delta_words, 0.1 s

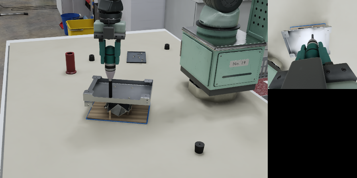R -69 383 970, -1 100 -6, -100 0 4, 35. Camera 591, 1 45 89, 100 -2 0

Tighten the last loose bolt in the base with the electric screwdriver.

R right 1 down 1 away 1 tipaway 0 close 35
